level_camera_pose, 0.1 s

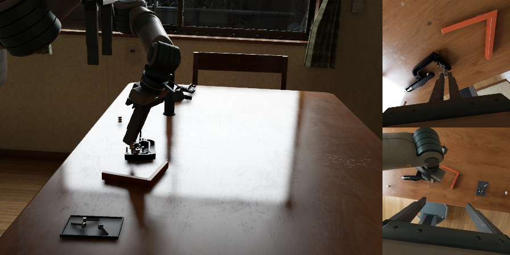R -210 182 1076, 0 100 0, -5 0 -100, 128. L -152 430 1182, -35 92 17, -43 0 -90, 13. Base. Camera 490, 1 31 95, 100 -4 0
R448545519500600500495500400128 L462608545465592517457500410013 B500500500

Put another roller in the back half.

L461608545464592517457500410000
